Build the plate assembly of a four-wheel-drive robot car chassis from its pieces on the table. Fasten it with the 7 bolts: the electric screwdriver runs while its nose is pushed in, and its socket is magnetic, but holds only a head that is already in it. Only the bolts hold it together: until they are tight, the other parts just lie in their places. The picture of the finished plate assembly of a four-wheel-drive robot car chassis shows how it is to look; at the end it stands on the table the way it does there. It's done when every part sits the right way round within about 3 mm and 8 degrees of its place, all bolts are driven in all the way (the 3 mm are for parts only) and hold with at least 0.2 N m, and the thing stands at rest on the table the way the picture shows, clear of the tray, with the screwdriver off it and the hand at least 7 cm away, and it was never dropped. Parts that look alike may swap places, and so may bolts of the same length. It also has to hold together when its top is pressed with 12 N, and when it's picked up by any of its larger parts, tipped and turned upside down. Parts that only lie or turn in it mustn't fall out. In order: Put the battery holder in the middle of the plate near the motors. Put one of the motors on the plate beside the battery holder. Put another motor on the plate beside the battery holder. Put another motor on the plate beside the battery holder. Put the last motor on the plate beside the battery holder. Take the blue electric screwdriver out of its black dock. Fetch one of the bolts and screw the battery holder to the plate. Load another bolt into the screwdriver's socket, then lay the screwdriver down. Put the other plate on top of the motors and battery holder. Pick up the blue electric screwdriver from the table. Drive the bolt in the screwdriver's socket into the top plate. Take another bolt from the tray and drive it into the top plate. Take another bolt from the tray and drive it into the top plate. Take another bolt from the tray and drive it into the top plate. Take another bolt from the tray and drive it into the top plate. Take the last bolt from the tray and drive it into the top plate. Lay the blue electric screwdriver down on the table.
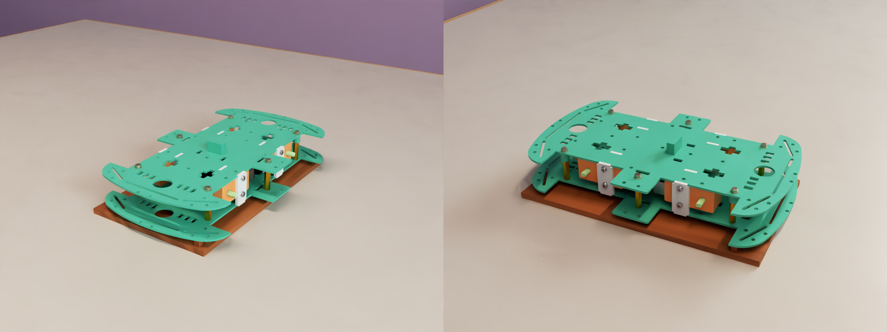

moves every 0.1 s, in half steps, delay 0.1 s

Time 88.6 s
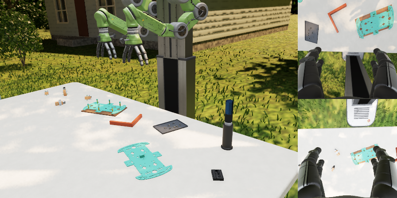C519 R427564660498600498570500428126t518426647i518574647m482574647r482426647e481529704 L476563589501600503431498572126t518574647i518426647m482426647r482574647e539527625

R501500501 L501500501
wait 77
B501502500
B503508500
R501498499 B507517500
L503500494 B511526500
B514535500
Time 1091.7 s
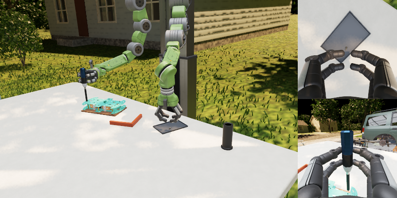C519 R399584602483500401401499517021t519482645i518519645m482518645r482482644e471561706 L518623522507599511593498464013t518515631i518486630m482486631r482515631e531534583

Ri499465481m499464479r499536480
Ri499465481m499464479r499536480
Ri499465481m499464479r499536480
Ri499465481m499464480r499536480
Ri499465481m499464480r499536480
Ri499465481m499464479r499536480
Ri499465481m499464479r499536480
Ri499465481m499464479r499536480
Ri499465481m499464480r499536480
Ri499465481m499464480r499536480
Ri499465481m499464479r499536480
Ri499465481m499464479r499536480
Ri499465481m499464480r499536480
Ri499465481m499464480r499536480
Ri499465481m499464479r499536480
Ri499465481m499464479r499536480
Ri499465481m499464480r499536480
Ri499465481m499464480r499536480
Ri499465481m499464479r499536480
Ri499465481m499464479r499536480
Ri499465481m499464480r499536480
Ri499465481m499464480r499536480
Ri499465481m499464480r499536480
Ri499465481m499464479r499536480
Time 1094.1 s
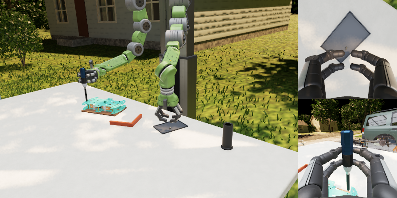C519 R399584602483500401401499517021t519482645i518519645m482518645r482482644e471561706 L518623522507599511593498464013t518515631i518486630m482486631r482515631e531534583

Ri499465481m499464479r499536480
Ri499465481m499464480r499536480
Ri499465481m499464480r499536480
Ri499465481m499464480r499536480
R503502506i499465481m499464479r499536480
R505506512i499465481m499464479r499536480
R505508512501500499500i499465481m499464480r499536480
R503504506i499465481m499464480r499536480
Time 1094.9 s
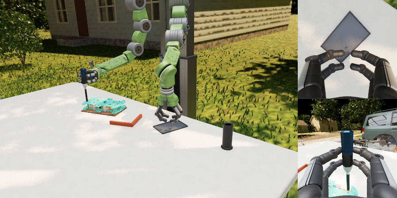C519 R400585603483501401401499517021t519482645i518519645m482518644r482482644e471561706 L518623522507599511593498464013t518515631i518486630m482486631r482515631e531534583

R501502501i499465481m499464480r499536480
Ri499465481m499464479r499536480
R501502501i499465481m499464479r499536480
R501504501i499465481m499464480r499536480
Ri499465481m499464480r499536480
R500506503i499465481m499464480r499536480
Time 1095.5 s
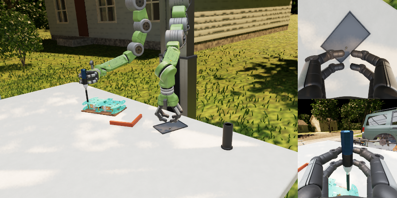C519 R400586603483501401401500517021t519482645i518519645m482518644r482482644e471561706 L518623522506599511593498464013t518515631i518486630m482486631r482515631e531534583

Ri499465481m499464479r499536480
Ri499465481m499464480r499536480
Ri499465481m499464480r499536480
R503504503i499465481m499464480r499536480
Ri499465481m499464480r499536480
Ri499465481m499464480r499536480
Ri499465481m499464480r499536480
Ri499465481m499464480r499536480
Ri499465481m499464480r499536480
Ri499465481m499464480r499536480
Ri499465481m499464480r499536480
Ri499465481m499464480r499536480
Ri499465481m499464480r499536480
Ri499465481m499464480r499536480
Ri499465481m499464480r499536480
Ri499465481m499464480r499536480
R503500503i499465481m499464480r499536480
R503498503i499465481m499464480r499536480
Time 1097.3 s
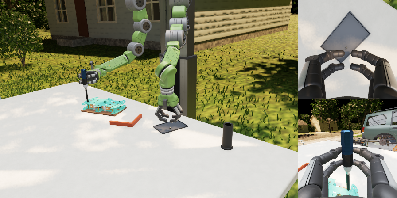C519 R400586603483501401401500517021t519482645i518519645m482518645r482482644e471561706 L518623522506599511593498464013t518515631i518486630m482486631r482515631e531534583

R501496501i499465481m499464480r499536480
R500494503i499465481m499464479r499536480
Ri499465481m499464479r499536480
Ri499465481m499464480r499536480
Ri499465481m499464480r499536480
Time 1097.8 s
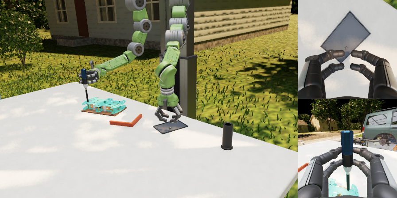C519 R400585603483501401401500517021t519482645i518519645m482518644r482482644e471561706 L518623522507599511593498464013t518515631i518486630m482486631r482515631e531534583

R501498501i499465481m499464480r499536480
Ri499465481m499464480r499536480
Ri499465481m499464480r499536480
Ri499465481m499464480r499536480
Ri499465481m499464480r499536480
R500498503i499465481m499464480r499536480
R498500504i499465481m499464480r499536480
Ri499465481m499464480r499536480
R500502503i499465481m499464480r499536480
Ri499465481m499464480r499536480
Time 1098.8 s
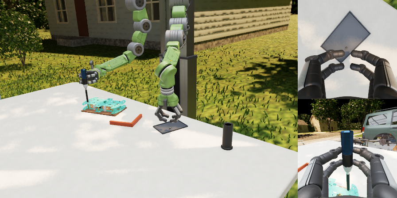C519 R400586603483501401401500517021t519482645i518519645m482518645r482482644e471561706 L518623522507599511593498464013t518515631i518486630m482486631r482515631e531534583

R501502501i499465481m499464480r499536480
R500502503i499465481m499464480r499536480
Ri499465481m499464480r499536480
R500500503i499465481m499464480r499536480
Ri499465481m499464480r499536480
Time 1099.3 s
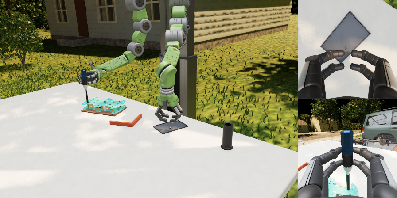C519 R400587603483501401401500517021t519482645i518519645m482518645r482482644e471561706 L518623522507599511593498464013t518515631i518486630m482486631r482515631e531534583

Ri499465481m499464480r499536480
Ri499465481m499464480r499536480
Ri499465481m499464480r499536480
Ri499465481m499464480r499536480
Ri499465481m499464480r499536480
R500508503i499465481m499464480r499536480
R500516503i499465481m499464480r499536480
R503522503i499465481m499464480r499536480
Ri499465481m499465480r499536480
R503512503i499465481m499464480r499536480
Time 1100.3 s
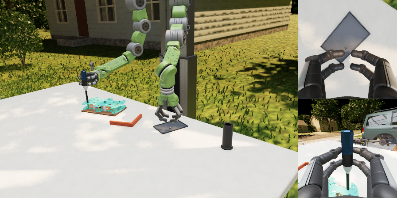C519 R400588603483500401401500517021t519482645i518519645m482518644r482482644e470562705 L519623522506599511593498464013t518515631i518486630m482486631r482515631e531534583

Ri499465481m499464480r499536480
Ri499465481m499464480r499536480
Ri499465481m499464480r499536480
Ri499465481m499465480r499536480
Ri499465481m499465480r499536480
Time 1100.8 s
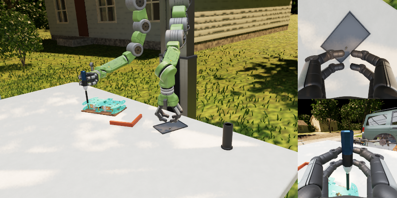C519 R400588603483501401401500517021t519482645i518519645m482518644r482482644e470562705 L519623522506599511593498464013t518515631i518486630m482486631r482515631e531534583

R503512503i499465481m499464480r499536480
Ri499465481m499464480r499536480
Ri499465481m499464480r499536480
R503512506i499465481m499465480r499536480
Ri499465481m499465480r499536480
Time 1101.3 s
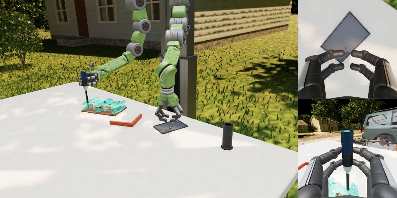C519 R400588603483501401401500517021t519482645i518519645m482518644r482482644e469562705 L519623522506599511593498464013t518515631i518486630m482486631r482515631e531534583

Ri499465481m499465480r499536480
R503512503i499465481m499465480r499536480
Ri499465481m499465480r499536480
R503514503i499465481m499465480r499536480
Ri499465481m499465480r499536480
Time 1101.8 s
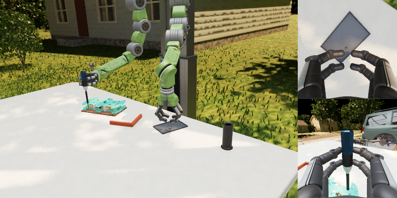C519 R399589603483501401401500517021t519482645i518519645m482518644r482482644e469562705 L519623522506599511593498464013t518515631i518486630m482486631r482515631e531534583

R504512504i499465481m499465480r499536480
Ri499465481m499465480r499536480
Ri499465481m499465480r499536480
R503512503i499465481m499465480r499536480
Ri499465481m499465480r499536480
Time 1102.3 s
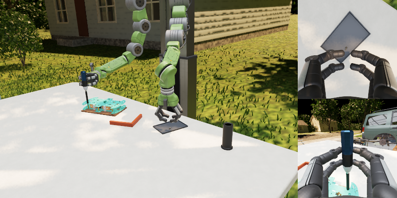C519 R400589603483501401401500517021t519482645i518519645m482518644r482482644e469562705 L519623522506599511593498464013t518515631i518486630m482486631r482515631e531534583

R504514504i499465481m499465480r499536480
Ri499465481m499465480r499536480
Ri499465481m499465480r499536480
R501512504t500522490i499462478m499462478r499534482
Rt500520491i499460476m499461476r499533483
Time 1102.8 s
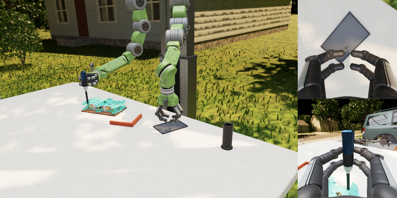C519 R400589603484500401401500516021t519484644i518520646m482520646r482483643e469562705 L519623522506599511593498464013t518515631i518486630m482486631r482515631e531534583

Rt500522490i499462478m499462478r499534482
Rt500523489i499464479m499464479r499536480
Ri499464480m499465480r499536480
Ri499464480m499465480r499536480
Ri499464480m499465480r499536480e504514502
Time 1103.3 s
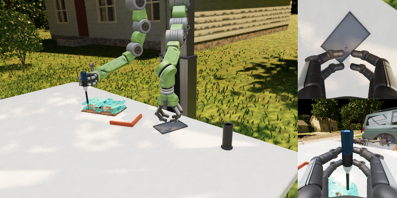C519 R399589603483501401401500517021t519482645i518519645m482518644r482481644e469562705 L519623522506599511593498464013t518515631i518486630m482486631r482515631e531534583

Ri499464480m499465480r499536480
Ri499464480m499465480r499536480
Ri499464480m499465480r499536480
Ri499464480m499465480r499536480
Ri499464480m499465480r499536480
Ri499464480m499465480r499536480
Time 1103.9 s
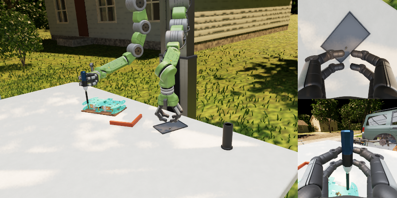C519 R399589603483501401401499517021t519482645i518519645m482518644r482481644e470563705 L519623522506599511593498464013t518515631i518486630m482486631r482515631e531535584

Ri499464480m499465480r499536480
Ri499464480m499465480r499536480
Ri499464480m499465480r499536480
Ri499464480m499465480r499536480
Ri499464480m499465480r499536480
Ri499464480m499465480r499536480
Ri499464480m499465480r499536480
Ri499464480m499465480r499536480
hold
hold
hold
hold
hold
Rt499524488
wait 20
R501510504
R501508504499500499500
R498504510495500494500
R492504515491500490500
R486508523485500484500
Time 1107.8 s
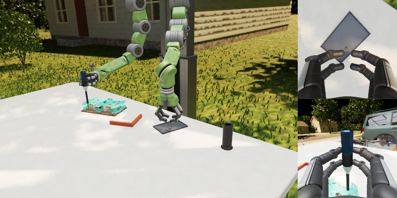C519 R399588603483499401401501517021t519482645i518519645m482518644r482482644e470563705 L519623522506599511593498464013t518515631i518486630m482486631r482515631e531535584

R479512530480500481500
R476514533476500476500
R474516531476500476500
R476518530476500476500
R477516529478500479500
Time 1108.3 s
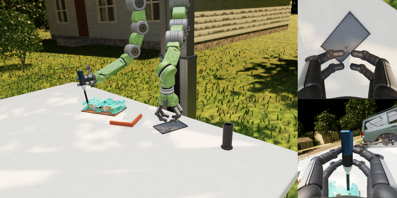C519 R393589610482485403403521515021t519482645i518519645m482518644r482482644e464564703 L519623522506599511593498464013t518515631i518486630m482486631r482515631e531535584

R483506520484500485500
R491492514
R498474504501500501500
R500458503508502509500
R489456518518504516500
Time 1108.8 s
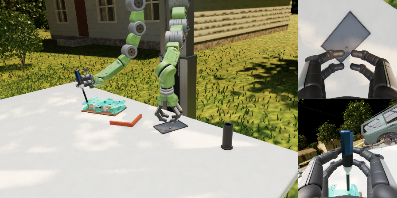C519 R389589614480477405406532512021t519482645i518519645m482519644r482482644e461564702 L518623522507599511593498464013t518515631i518486630m482486631r482515631e531535584

R471460540526504522500
R452466557530506527500
R443472565531508528500
R452480557526508522500
R467486541519504515500
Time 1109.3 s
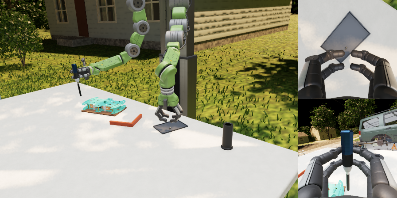C519 R381580623479494402403509521021t519482645i518519645m482518644r482482644e465563706 L518623522506599511593498464013t518515631i518486630m482486631r482515631e531535584

R485492522510502508500
hold
hold
hold
hold
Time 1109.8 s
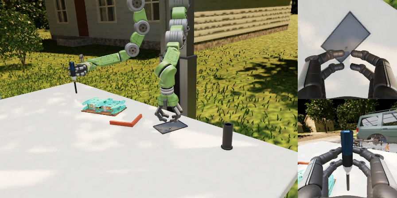C519 R377579628477501403403500523021t519482645i518519645m482518644r482482644e464562707 L518623522507599511593498464013t518515631i518486630m482486631r482515631e531535584

Rm500465481
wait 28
L500496503
hold
hold
Rm499465481 L500498503
Rm499465481r499536480
Rm499465481r499536480
Rm499465481r499536480
Rm499465481r499536480
Rm499465481r499536480
Rm499465481r499536480
Rm499465481r499536480
Rm499465481r499536480
Rm499465481r499536480
Rm499465481r499536480
Rm499465481r499536480
Rm499465481r499536480
Rm499465481r499536480
Rm499465481r499536480
Rm499465481r499536480
Rm499465481r499536480
Rm499465481r499536480
Rm499465481r499536480
Rm499465481r499536480
Rm499465481r499536480
Ri499464479m499465481r499536479
Ri499464479m499465481r499536479
Ri499464479m499465481r499536479
Ri499464480m499465481r499536480
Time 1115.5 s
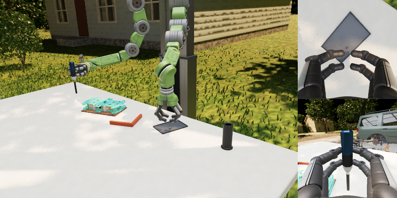C519 R377579628477501403403500523021t519482645i518519645m482518644r482482644e464562707 L518622523507599511593498464013t518515631i518486630m482486631r482515631e531535584

Ri499464480m499465481r499536480
Ri499464480m499465481r499536480
Rm499465481r499536479
Rm499465481r499536479
Rm499465481r499536479 L501504507500502500500
Rm499465481r499536479 L502512511500504500500
Rm499465481r499536479 L506524522501508499500
Rm499465481r499536479 L510532529500512500500
Ri499464479m499465481r499536479 L513540532500512500500
Ri499464479m499465481r499536479 L513540526500510500500
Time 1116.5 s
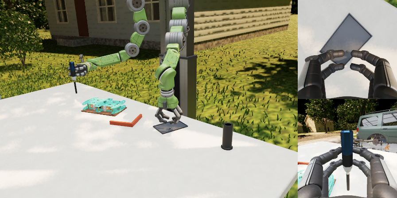C519 R376579628477501403403500523021t519482645i518519645m482518644r482482644e464562707 L519627526508599511591498459013t518515631i518486630m482486631r482515631e532538587

Rm499465481r499536479 L508534517500506500500
Rm499465481r499536479 L505528512500504500500
Ri499464479m499465481r499536479 L503520506
Ri499464479m499465481r499536479 L501516504
Ri499464479m499465481r499536479 L501510504
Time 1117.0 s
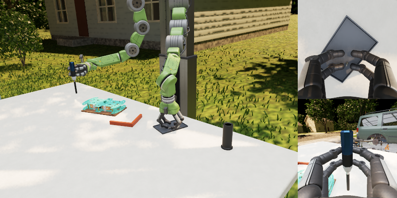C519 R376579628477501403403500523021t519482645i518519644m482518644r482482644e464562707 L521636530508599511589498454013t518515631i518486630m482486631r482514631e532541588

Ri499464480m499465481r499536479 L500510506
Ri499464480m499465481r499536479
Ri499464479m499465481r499536479 Lt500498500i500502501m500501501r500500502
Ri499464479m499465481r499536479 Lt500497499i500502499m500502500r500499501
Ri499464479m499465481r499536479 Lt500496498i500505497m500505498r500496499
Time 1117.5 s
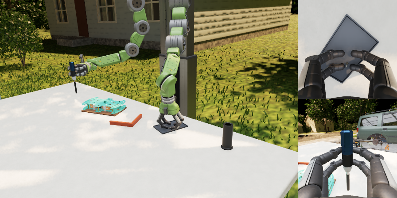C519 R376579629477501403403500523021t519482645i518519644m482518644r482482644e464562707 L521636530508599510589497454012t518514631i518486631m482486630r482513629e532542589

Ri499464480m499465481r499536479 Lt500495497i500507496m500507497r500494498
R503498500i499464480m499465481r499536479 Lt500496498i500507497m500506497r500494498
Ri499464479m499465481r499536479 Lt500497498m500505498
Ri499464479m499465481r499536479 Lt500498500i500502500m500502500r500499501
Ri499464479m499465481r499536479 Lt500498500i500502500m500503499r500498501
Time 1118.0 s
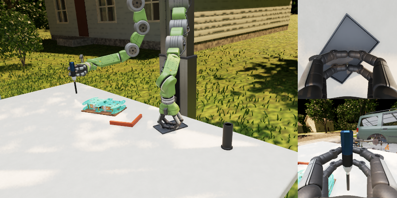C519 R377579628477501403403500523021t519482645i518519644m482518644r482482644e464562707 L521637530508599510589497454000t518508628i518494627m482493627r482508626e532542589

Ri499464480m499465481r499536479 Lt500499501i500500501m500501500r500499502
Ri499464480m499465481r499536479 Lt500499500i500502499m500503499r500497500
Ri499464479m499465481r499536479 Lt500498499
Ri499464479m499465481r499536479 Lt500496499i500505498m500505498r500495499
Ri499464480m499465481r499536479
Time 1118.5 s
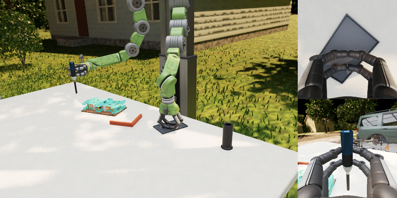C519 R377579628477501403403500523021t519482645i518519644m482518644r482482644e464562707 L521636530508599510589497454000t518507629i518494628m482493628r482508627e532542589

Ri499464480m499465481r499536479 Lt500497499m500506498
Ri499464479m499465481r499536479 Lr500495499
Ri499464479m499465481r499536479
Ri499464480m499465481r499536479
Ri499464480m499465481r499536479
Ri499464479m499465481r499536479
Ri499464479m499465481r499536479
Ri499464480m499465481r499536479 L501504504i500504499m500505498r500495499
Ri499464480m499465481r499536479 L500496503t500498499i500503499m500504498r500496499
Ri499464480m499465481r499536479 L500492503
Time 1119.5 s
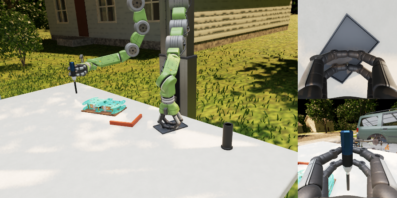C519 R377579628477501403403500523021t519482645i518519644m482518644r482482644e464562707 L521636530508599510589497454000t518506629i518494628m482493629r482508628e532542589

Ri499464479m499465481r499536479 L500488500r500497499
Ri499464479m499465481r499536479 L501486501t500498499i500502499m500504498
Ri499464480m499465481r499536479 L501484504m500503498
Ri499464480m499465481r499536479 L501480504
Ri499464480m499465481r499536479 L500476503t500499499
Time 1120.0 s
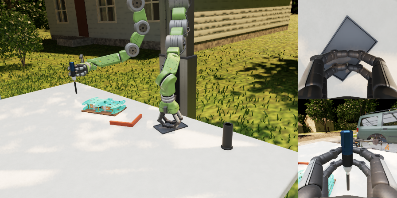C519 R377579628477501403403500523021t519482645i518519644m482518644r482482644e465562707 L520634530508599511589498454000t518507630i518494629m482493630r482508629e532541589

Ri499464479m499465481r499536479 L501476501
Ri499464479m499465481r499536479 L501478501
Ri499464480m499465481r499536479 L501484501
Ri499464480m499465481r499536479
Ri499464480m499465481r499536479
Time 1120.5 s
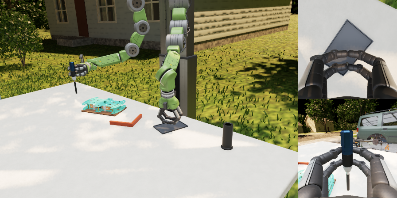C519 R377579628477501403403500523021t519482645i518519644m482518644r482482644e465562707 L520629530508599511589498454000t518507630i518494629m482493630r482508629e532540591

Ri499464479m499465481r499536479
Ri499464479m499465481r499536479
Ri499464480m499465481r499536479
Ri499464480m499465481r499536479
Ri499464480m499465481r499536479
Ri499464480m499465481r499536479
Ri499464480m499465481r499536479
Ri499464479m499465481r499536479
Ri499464479m499465481r499536479
Ri499464480m499465481r499536479
Ri499464480m499465481r499536479
Ri499464480m499465481r499536479
Ri499464480m499465481r499536479
Ri499464480m499465481r499536479
Ri499464480m499465481r499536479
Ri499464480m499465481r499536479
Ri499464480m499465481r499536479
Ri499464480m499465481r499536479
Ri499464480m499465481r499536479
Ri499464480m499465481r499536479
Ri499464480m499465481r499536479
Ri499464480m499465482r499536479
Ri499464480m499465482r499536479
Ri499464480m499465481r499536479
Ri499464480m499465481r499536479
Ri499464480m499465481r499536479
Ri499464480m499465481r499536479
Ri499464480m499465481r499536479
Ri499464480m498465481r499536479
Ri499464480m498465481r499536479
Ri499464480m498465481r499536479
Ri498464480m498465481r499536479
Ri498464480m498465481r499536479
Ri498464480m498465481r498536479
Ri498464480m498465481r498536479
Ri498464480m498465481r498536479
Ri498464480m498465481r498536479
Ri498464480m498465481r498536479
Ri498464480m498465481r498536479
Ri498464480m498465481r498536479
Ri498464480m498465481r498536479
Ri498464480m498465481r498536479
Ri498464480m498465481r498536479
Rt501524488i498464480m498465481r498536479
Ri498464480m498465481r498536479 L500490503
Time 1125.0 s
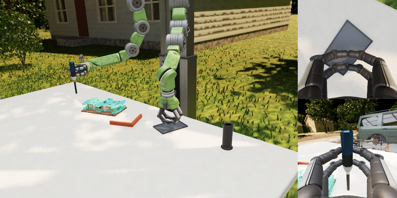C519 R377579628477501403403500523021t519482645i518519645m482519645r482482644e465562707 L520629530508599511589498454000t518507630i518494629m482493630r482508629e532540591

Ri498464480m498465481r498536479 L500482503
Ri498464480m498465481r498536479 L494468511499506501500
Ri498464480m498465481r498536479 L482460522499514501500
Ri498464480m498465481r498536479 L463454536499524501500
Ri498464480m498465481r498536479 L448456550500532503500
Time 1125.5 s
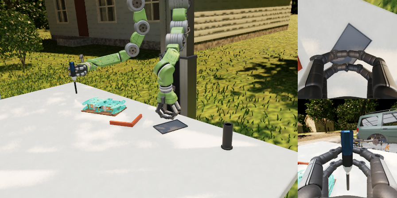C519 R377579628477501403403500523021t519482645i518519645m482519645r482482644e465562707 L518622532508599509586498449000t518507630i518494629m482493630r482508629e532539594

Ri498464480m498465481r499536479 L436460558500538503500t500497499i500503499m500504498r500496499
Ri499464480m498465481r499536479 L432464559501542504500
Ri499464480m499465481r499536479 L431468560501544504500
Ri499464480m499465481r499536479 L432474562500546506500
Ri499464480m499465481r499536479 L430478563498546504500
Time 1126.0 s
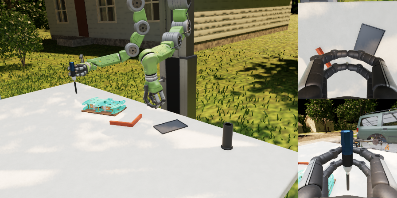C519 R376579628477501403403500523021t519482645i518519645m482519645r482482644e464562707 L501613546508600505563499422000t518506630i518494629m482493630r482507629e529539607

Ri499464480m499465481r499536479 L429480565500546503500
Ri499464480m499465481r499537479 L427484566500546503500
Ri499464480m499465481r499537479 L430490566500546503500
Rt499524488i499464480m499465481r499536479 L430494566501546501500
Ri499464480m499465481r499536479 L429498565501546501500
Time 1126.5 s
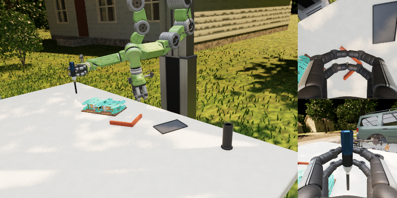C519 R376579628477501403403500523021t519482645i518519645m482519645r482482644e465562707 L482609561507600500527498404000t518506630i518494629m482493630r482507629e527539617

Ri499464480m499465481r499536479 L428504563500548500500
Ri499464480m499465481r499536479 L429506562499546501500
Ri499464480m499465481r499536479 L429510562499546501500
Ri499464480m499465481r499536479 L430516563500544500500
Ri499464480m499465481r499536479 L432518562500544500500
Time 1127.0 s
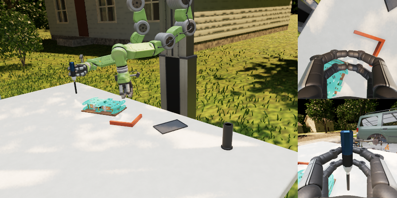C519 R376579628477501403403500523021t518482645i518519645m482519645r482482644e465562707 L463611577507600496485498401000t518506630i518494629m482493630r482507629e520540621

Ri499464480m499465481r499536479 L438518559500540500500
Ri499464480m499465481r499536479 L452514546501532501500
Ri499464480m499465481r499536479 L467510530501522501500
Ri499464480m499465481r499536479 L485504513
Ri499464480m499465481r499536479 L497500506499504501500
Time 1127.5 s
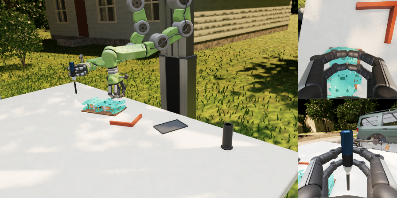C519 R376579628477501403403500523021t518482645i518519645m482519645r482482644e465562707 L449615588507600495458498409000t518506630i518494629m482493630r482507629e512541623

Ri499464480m499465481r499536479
Ri499464480m499465481r499536479
Ri499464480m499465481r499536479
Ri499464480m499465481r499536479
Ri499464480m499465481r499536479 L503500500
Ri499464480m499465481r499536479
Ri499464480m499465481r499536479
Ri499464480m499465481r499536479
Ri499464480m499465481r499536479
Ri499464480m499465481r499536479
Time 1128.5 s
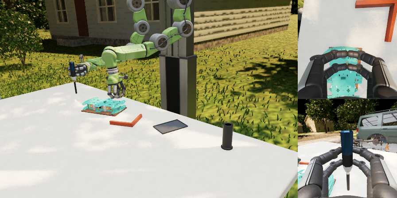C519 R376579628477501403403500523021t518482645i518519645m482519645r482482644e465562707 L449615588506600494458497410000t518506630i518494629m482493630r482507629e512541623

Ri499464480m499465481r499536479
Ri499464480m499465481r499536479
Ri499464480m499465481r499536479
Ri499464480m499465481r499536479
Ri499464480m499465481r499536479
Ri499464480m499465481r499536479 L503500500
Ri499464480m498465481r499536479 L501508499
Ri499464480m498465481r499536479 L503518497
Ri498464480m498465481r499536479 L502530496501500501500
Ri498464480m498465481r499536479 L500536497
Rt501524488i498464480m498465481r498536479 L500536497500502500500
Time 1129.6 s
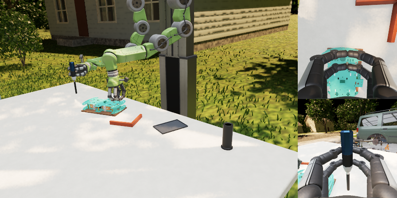C519 R376579628477501403403500523021t518482645i518519645m482519645r482482644e465562707 L449619587506600495457498410000t518506630i518494629m482493630r482507629e512542623

Ri498464480m498465481r498536479 L500530497
Ri498464480m498465481r498536479 L501520499
Ri498464480m498465481r498536479 L503508500
Ri499464480m498465481r499536479 Lt500500499i500501499m500502498r500499499
Ri499464480m499465481r499537479 Lt500503500i500497501m500498500r500502501
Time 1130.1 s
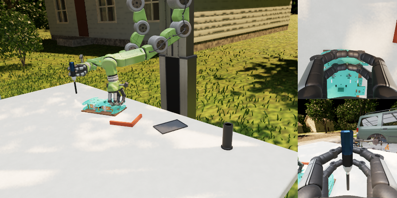C519 R376579628477501403403500523021t519482645i518519645m482519645r482482644e465562707 L449625587507600495457498410000t518506630i518494629m482493630r482507629e510544622

Ri499464480m499465481r499537479 Lt500505501i500495502m500496501r500504502
Ri499464480m499465481r499536479 Li500495501m500496501r500504501
Ri499464480m499465481r499536479
Ri499464480m499465481r499536479 Lt500503500i500496500m500496500r500504500
Ri499464480m499465481r499537479
